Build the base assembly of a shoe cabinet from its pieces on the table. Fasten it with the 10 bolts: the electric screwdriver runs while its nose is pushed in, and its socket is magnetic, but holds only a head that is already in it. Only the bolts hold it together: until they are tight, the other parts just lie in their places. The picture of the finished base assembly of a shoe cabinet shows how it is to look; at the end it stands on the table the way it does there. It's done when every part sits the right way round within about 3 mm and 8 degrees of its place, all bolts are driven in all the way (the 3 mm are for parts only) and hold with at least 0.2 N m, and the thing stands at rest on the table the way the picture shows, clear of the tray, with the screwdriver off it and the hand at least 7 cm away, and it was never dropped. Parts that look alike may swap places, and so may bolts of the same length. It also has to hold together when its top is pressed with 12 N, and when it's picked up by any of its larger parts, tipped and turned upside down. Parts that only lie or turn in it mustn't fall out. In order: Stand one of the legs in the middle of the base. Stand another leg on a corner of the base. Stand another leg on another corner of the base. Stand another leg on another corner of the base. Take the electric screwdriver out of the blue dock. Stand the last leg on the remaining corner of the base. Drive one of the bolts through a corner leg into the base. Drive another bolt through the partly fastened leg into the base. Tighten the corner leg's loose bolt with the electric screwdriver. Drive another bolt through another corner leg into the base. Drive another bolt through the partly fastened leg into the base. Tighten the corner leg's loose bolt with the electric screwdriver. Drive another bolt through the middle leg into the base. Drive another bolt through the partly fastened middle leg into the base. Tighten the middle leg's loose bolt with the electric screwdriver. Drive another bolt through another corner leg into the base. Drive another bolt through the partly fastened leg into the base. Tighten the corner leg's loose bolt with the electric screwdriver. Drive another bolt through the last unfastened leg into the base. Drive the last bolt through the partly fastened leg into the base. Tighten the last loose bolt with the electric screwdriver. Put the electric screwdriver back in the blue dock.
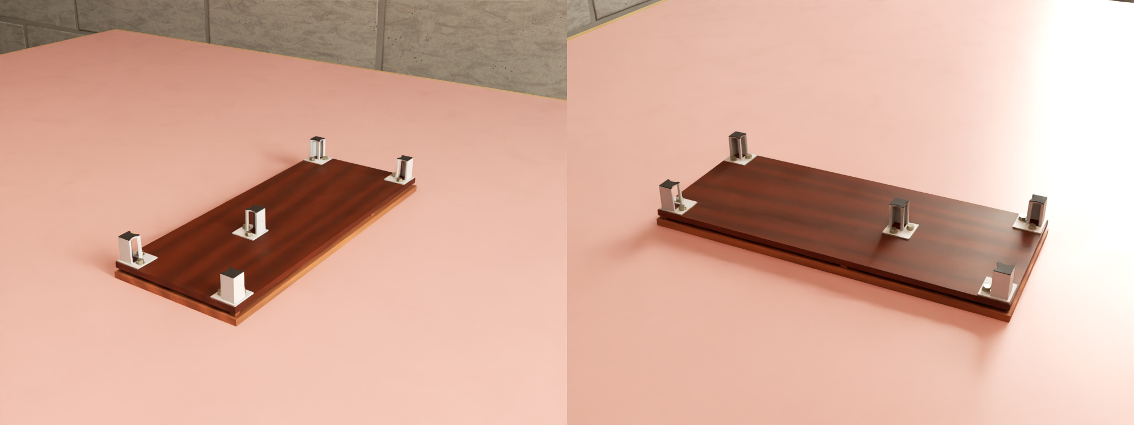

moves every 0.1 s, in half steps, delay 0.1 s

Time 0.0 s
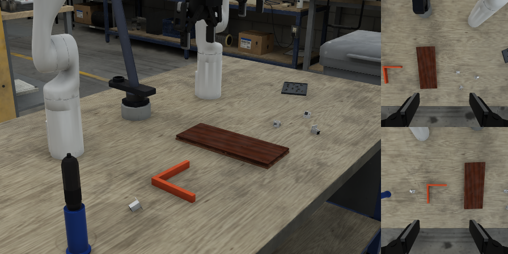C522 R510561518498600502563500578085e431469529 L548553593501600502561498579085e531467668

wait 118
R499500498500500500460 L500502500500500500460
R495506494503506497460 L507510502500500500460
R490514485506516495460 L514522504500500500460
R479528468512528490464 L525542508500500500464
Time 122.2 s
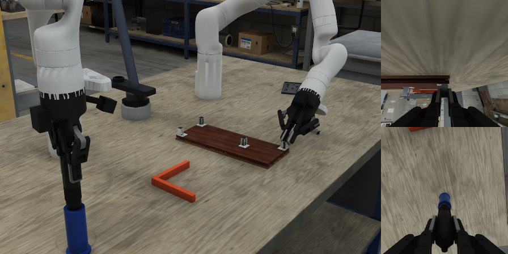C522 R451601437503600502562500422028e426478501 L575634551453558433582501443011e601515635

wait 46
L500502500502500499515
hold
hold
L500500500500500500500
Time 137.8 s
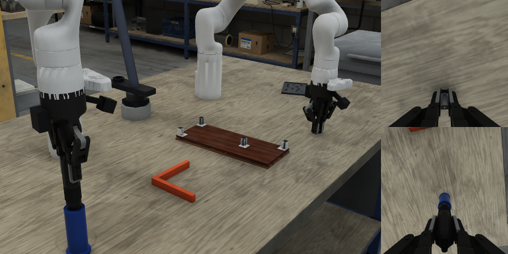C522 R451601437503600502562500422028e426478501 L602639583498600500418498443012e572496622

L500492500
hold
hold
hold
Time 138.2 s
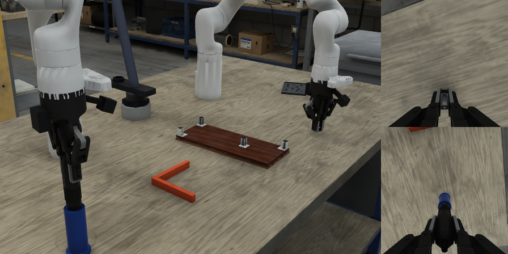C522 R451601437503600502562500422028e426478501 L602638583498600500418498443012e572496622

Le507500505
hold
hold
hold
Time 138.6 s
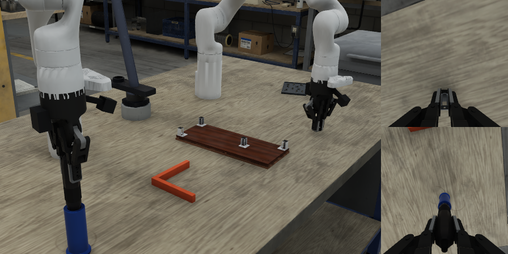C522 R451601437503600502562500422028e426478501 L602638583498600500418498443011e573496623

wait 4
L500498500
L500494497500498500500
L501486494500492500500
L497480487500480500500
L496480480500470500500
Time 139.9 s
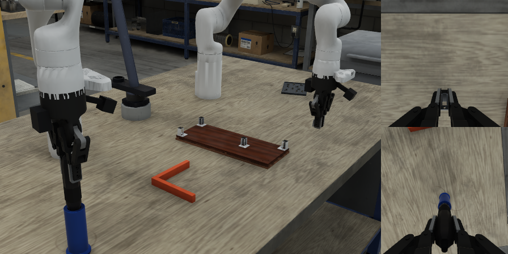C522 R451601437502600502562500422028e426478501 L602632575498600498448497415011e566495618

L494494467500448500500
L494494467500448500500
L491496466501450502500
L491498466502450499500
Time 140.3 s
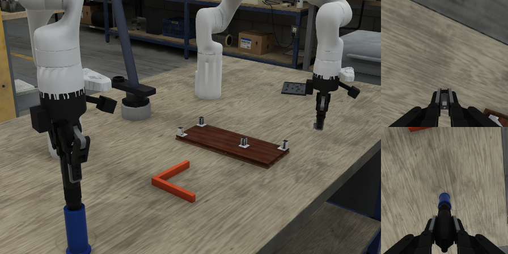C522 R451601437502600502562500422028e426478501 L601630568498600498483497401011e561497612

L494500467502450499500
L492500465500450500500
L494500467500450500500
L494504467500450500500
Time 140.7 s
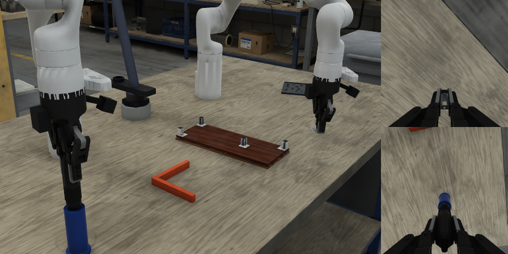C522 R451601437502600502562500422028e426478501 L600630561499600498521498402011e556500606

L494504467500450500500
L495506468500450500500
L495506468500450500500
L495510468500452500500
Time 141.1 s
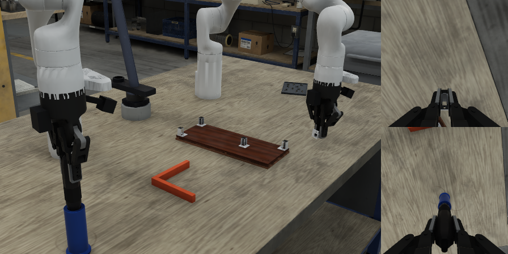C522 R451601437502600502562500422028e426478501 L600631555500600498555498417011e552505600

L493516469500454500500
L493522472500460500500
L496524480500470500500
L498522488500482500500
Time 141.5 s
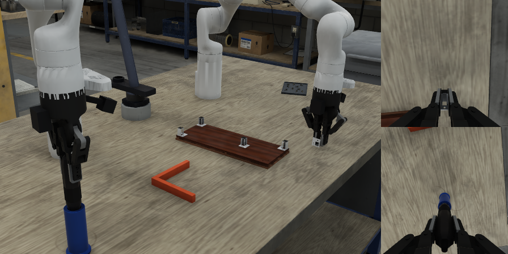C522 R451601437503600502562500422028e426478501 L599635550501600498577498436011e549511594

L499520496
L500516497497498500500
L500510500
L500506503
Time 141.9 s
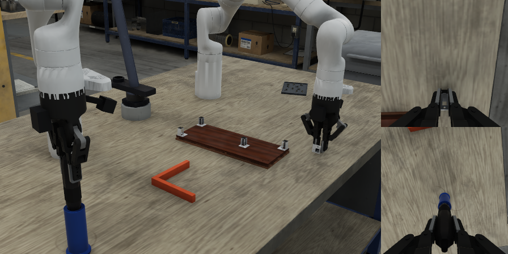C522 R451601437503600502562500422028e426478501 L599639549501600498579498439011e550513593

hold
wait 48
L500502500
L501504502
L501506502
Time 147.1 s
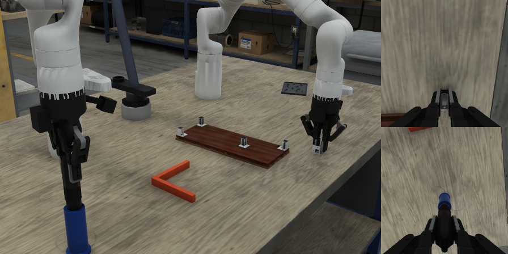C522 R451601437503600502562500422028e426478501 L599639549501600497579498439011e550513593

hold
L500504500
hold
hold
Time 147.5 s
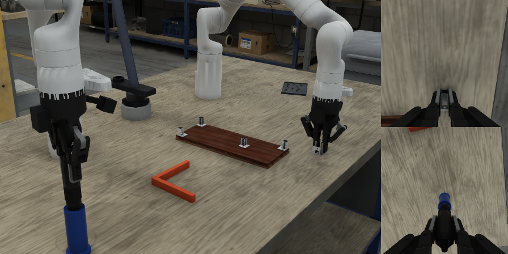C522 R451601437503600502562500422028e426478501 L599640550501600497579498439011e550513593

L500502500
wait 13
L500502500500500500515
hold
hold
hold
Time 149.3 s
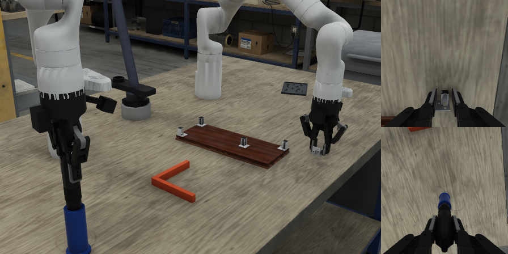C522 R451601437503600502562500422028e426478501 L599640550501600497579498439027e550513593

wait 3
L500496500
L500488500
L500478500498500501500
L501470502491500508503
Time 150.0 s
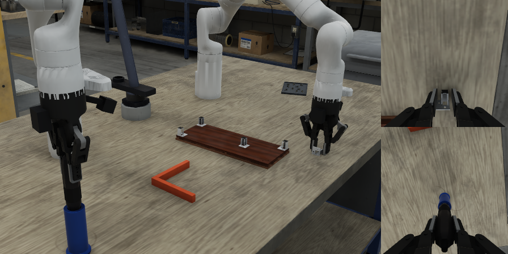C522 R451601437503600502562500422028e426478501 L599639550501600497579498439027e550512594

L505464506481500518503
L512464511472500523503
L512470511466500528495
L510480512463500530500
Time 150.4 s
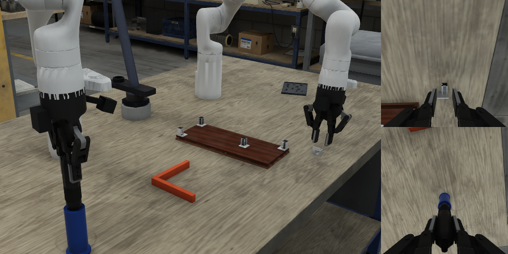C522 R451601437503600502562500422028e426478501 L600632551488598482579498439030e563504606

L513482513461498531500
L510488512461500534506
L511492514459500536500
L510500512461500531500
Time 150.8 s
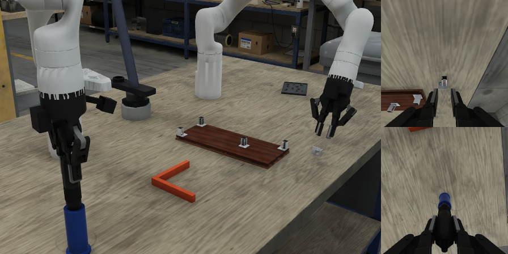C522 R451601437503600502562500422028e426478501 L602629553468585458580500439025e585507622

L505506506467498526500
L501512502477500519500
L500512500488500510500
L497508497
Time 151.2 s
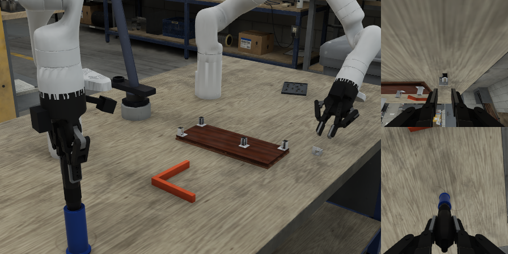C522 R451601437503600502562500422028e426478501 L603631554455568442580501440025e598515630

R499498498
hold
hold
hold
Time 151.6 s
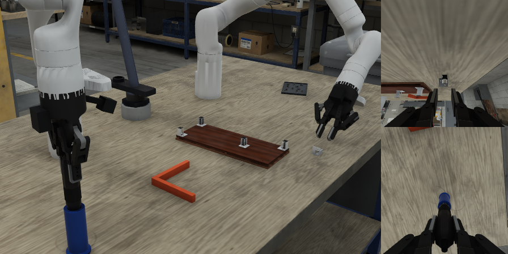C522 R451601437503600502563500422028e426478501 L602632554455567442580501440025e598515630

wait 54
L500502500
L497510497498498501500
L494520492
L491526489
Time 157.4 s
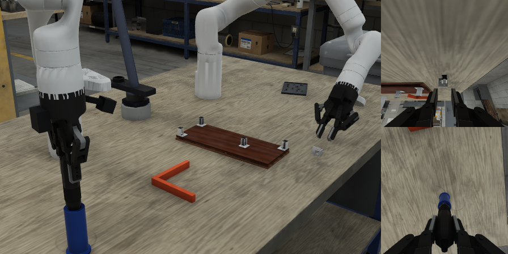C522 R451601437503600502562500422028e426478501 L602633554455567441580501440025e599517629

L493524488
L492522491
L494518492
L494512492
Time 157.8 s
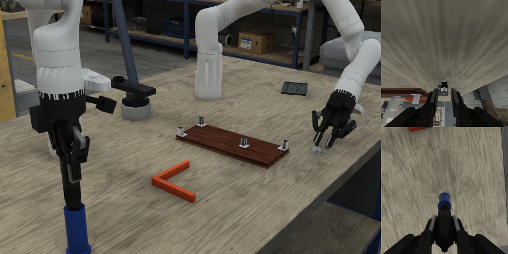C522 R451601437503600502562500422028e426478501 L601638551455567441580501440025e600520627

L496510495500500500474
hold
hold
hold
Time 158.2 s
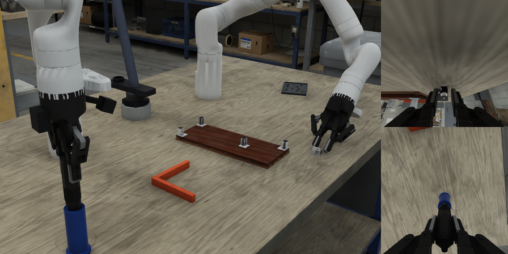C522 R451601437503600502562500422028e426478501 L600640550455567441580501440013e600521627

hold
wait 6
L500496500
L500492500
L500488500
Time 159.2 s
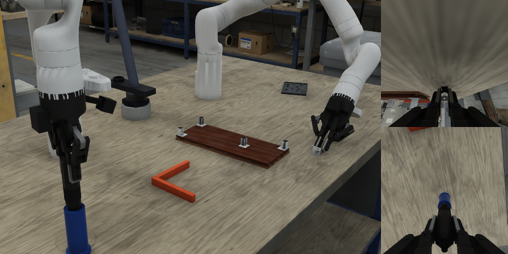C522 R451601437503600502562500422028e426478501 L600639550455567441580501440011e600520627

L500488500
L500492500
hold
hold
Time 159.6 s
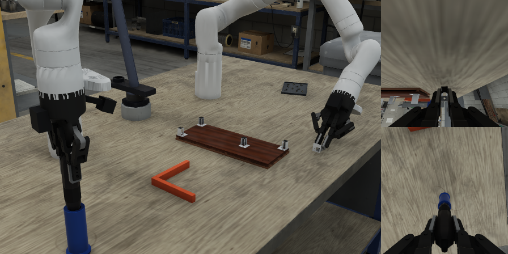C522 R451601437503600502562500422028e426478501 L600637551455567441580501440011e600519627

L500500500
Le511500517
hold
hold
hold
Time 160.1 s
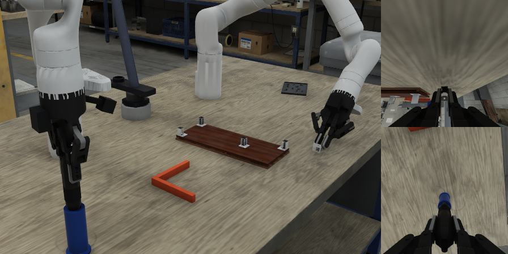C522 R451601437503600502562500422028e426478501 L600637551455567441580501440011e601519630

hold
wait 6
L500496500499500498500
L497490500499500496500
L491480495496504485500
